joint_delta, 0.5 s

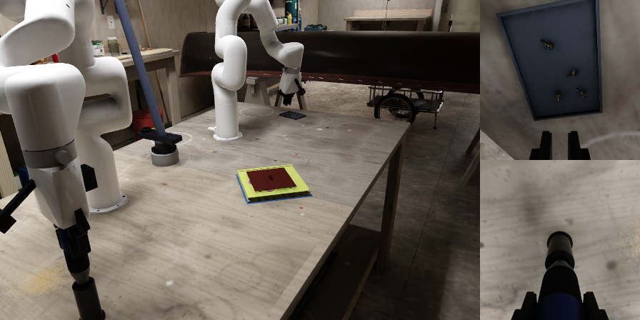R joints -21 2 -22 123 1 56 -123, 400 -645 184, 0 0 -100, -98 17 0, 36. L joints -57 6 -17 140 -21 33 -84, 144 747 75, -20 11 -97, -45 -89 -1, 13. Camera 950 -951 555, -50 77 -39, 85 53 -4

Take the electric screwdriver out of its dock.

R505452505418480626513484
